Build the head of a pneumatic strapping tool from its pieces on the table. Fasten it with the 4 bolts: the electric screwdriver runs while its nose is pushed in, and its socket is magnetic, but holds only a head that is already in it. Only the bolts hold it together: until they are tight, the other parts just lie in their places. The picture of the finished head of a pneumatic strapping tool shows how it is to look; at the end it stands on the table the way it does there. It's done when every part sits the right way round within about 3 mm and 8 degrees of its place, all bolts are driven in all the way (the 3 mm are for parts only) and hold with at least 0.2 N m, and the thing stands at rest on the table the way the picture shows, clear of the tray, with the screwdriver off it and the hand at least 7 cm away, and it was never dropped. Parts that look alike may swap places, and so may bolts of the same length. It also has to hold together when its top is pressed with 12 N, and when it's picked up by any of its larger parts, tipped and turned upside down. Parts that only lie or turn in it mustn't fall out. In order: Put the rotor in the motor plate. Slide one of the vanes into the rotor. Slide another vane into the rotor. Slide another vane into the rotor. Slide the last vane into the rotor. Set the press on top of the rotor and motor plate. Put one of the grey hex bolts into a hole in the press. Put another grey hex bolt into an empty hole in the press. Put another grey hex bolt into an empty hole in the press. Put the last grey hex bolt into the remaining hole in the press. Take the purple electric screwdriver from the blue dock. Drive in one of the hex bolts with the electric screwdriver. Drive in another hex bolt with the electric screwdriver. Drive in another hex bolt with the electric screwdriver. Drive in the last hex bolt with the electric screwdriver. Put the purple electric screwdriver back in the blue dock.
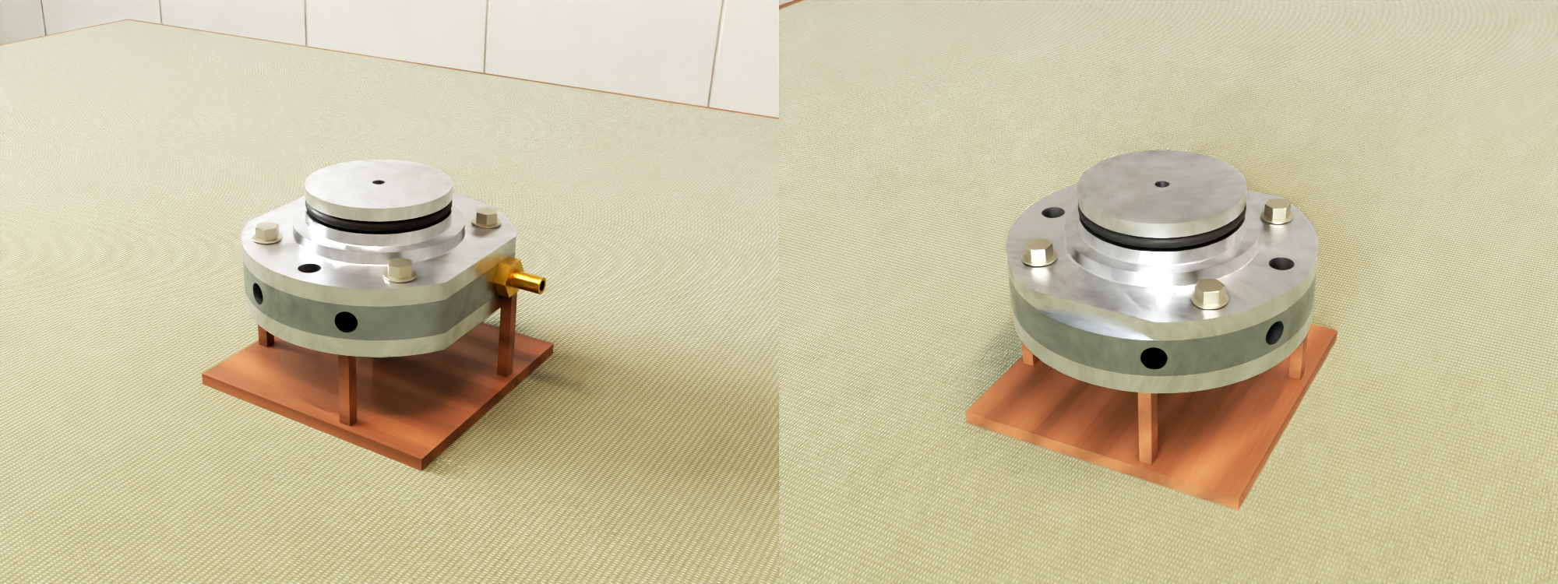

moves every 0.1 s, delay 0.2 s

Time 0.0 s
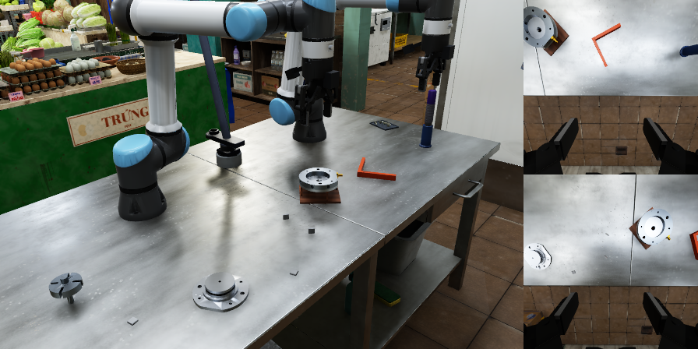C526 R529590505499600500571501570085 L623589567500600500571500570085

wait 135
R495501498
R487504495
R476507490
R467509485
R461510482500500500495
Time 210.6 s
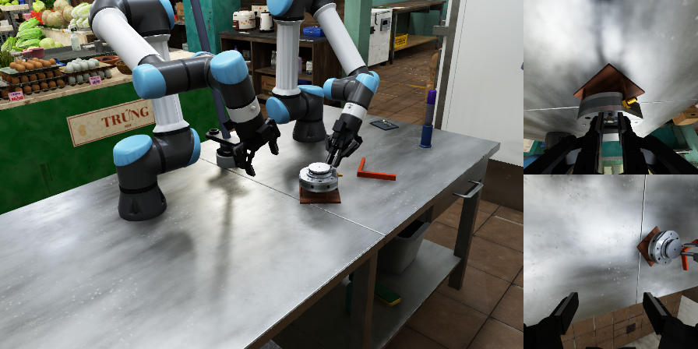C526 R494616499524594525568466565085 L551647566456579458566496425019

L511484515502498502500
L516487524505495504500
L521493532508493505500
L524500539510492506500
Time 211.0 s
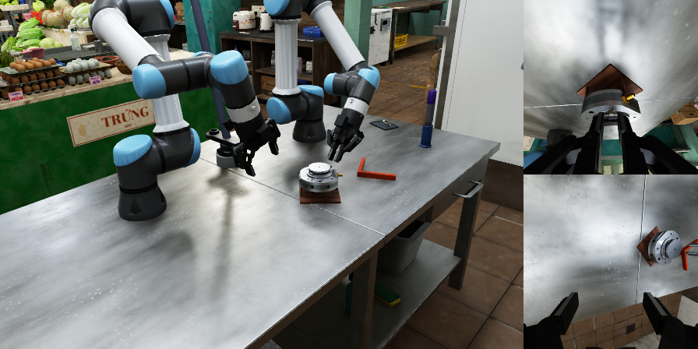C526 R494616498524594525568466565085 L554642571456579458568499426019

L525504543511490507500
L525505544512489507500
L526505545513489507500
L526505545514488508500
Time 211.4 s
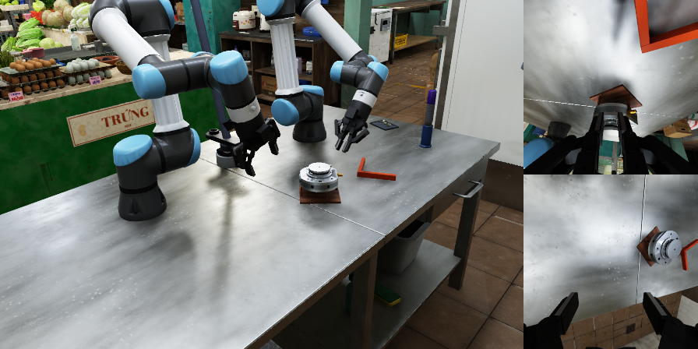C526 R494616499524594525568466565085 L564642588453580462577515437019

L526504546515488508500
L526504546516487508500
L525504546517487508500
L525505547518486508500
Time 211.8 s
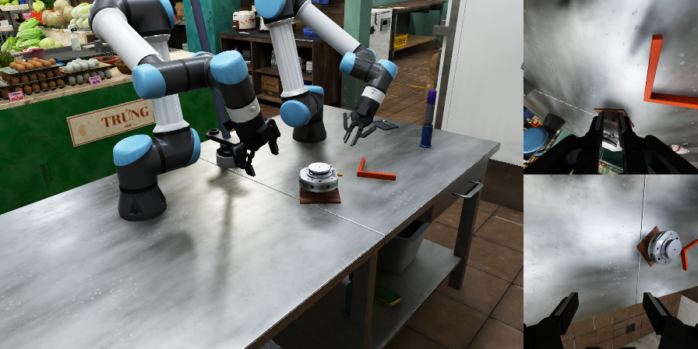C526 R494616499524594525568466565085 L574644608450580467583534457019

L525504545518486507500
L525504546519485507500
L525504546519485507500
L525504545519485507500
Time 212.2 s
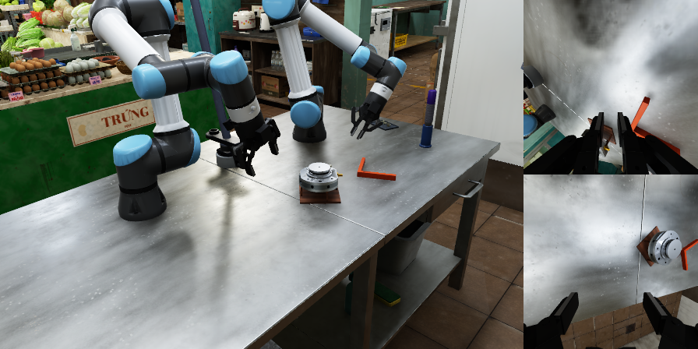C526 R494616499524594525568466565085 L584645628447581475584552487019

L527504546520485506500
L527505547521485506500
L527505546520485505500
L527506546520485504500
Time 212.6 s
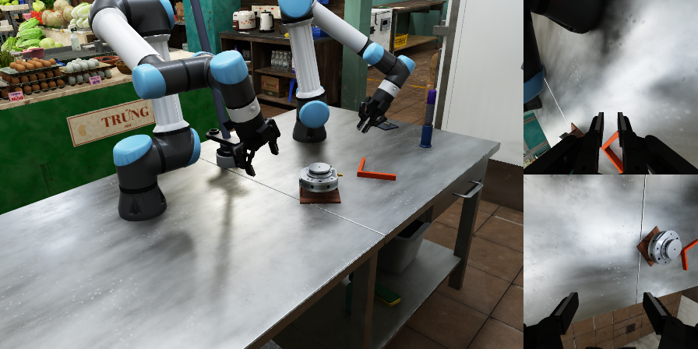C526 R494616499524594525568466565085 L595647648443580484578560521019

L527505546520486503500
L526505547520486503500
L526505547520486503500
L527506546520486502500
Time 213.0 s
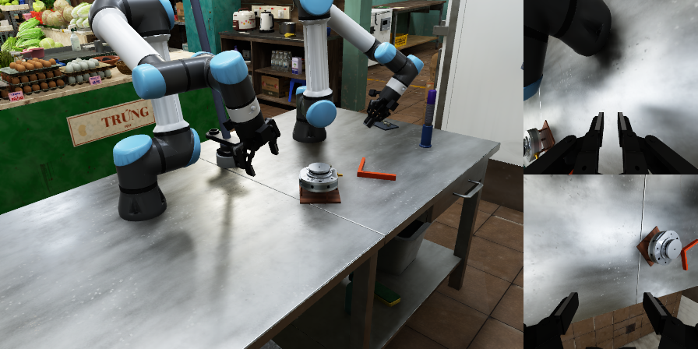C526 R494616499524594525568466565085 L606649668440579492565554553019

L527505545519486502500
L527505546519487501500
L527505546518488501500
L527505546517489500500
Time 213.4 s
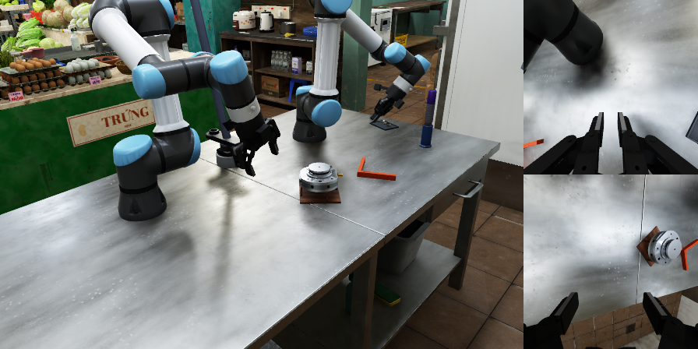C526 R494616499524594525568466565085 L617651691437577501546536581019

L526504545516489500500
L526504545516490500500
L525505543514491499500
L525506540512492499500
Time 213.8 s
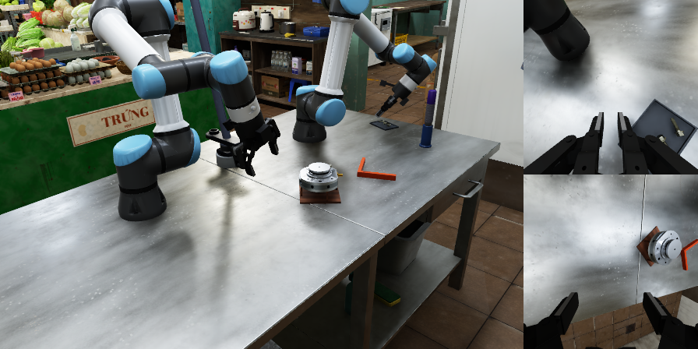C526 R494616499524594525568466565085 L627653708435576507532519593019

L520510531510494499500
L512515521508496499500
L506515511505498499500
L503512505
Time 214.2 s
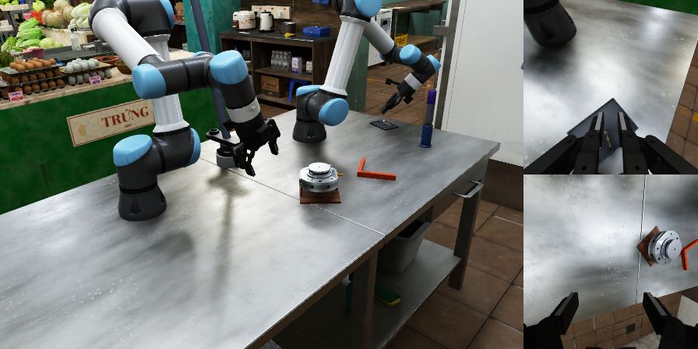C526 R494616498524594525568466565085 L635656723434575512522504598019

L501508501501500500500
L501505500
L501503500
hold
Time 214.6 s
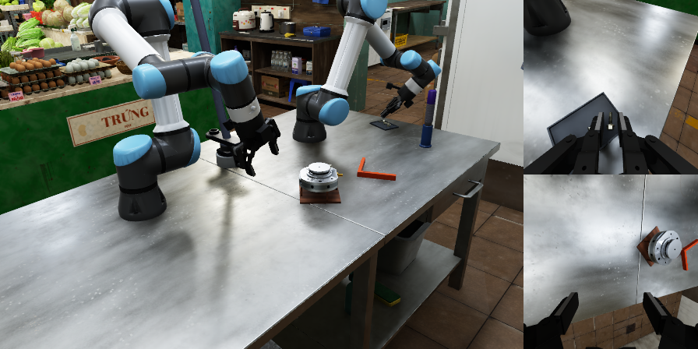C526 R494616499524594525568466565085 L636661725434574513520501598019

hold
hold
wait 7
L500502500
L500504501500501500500
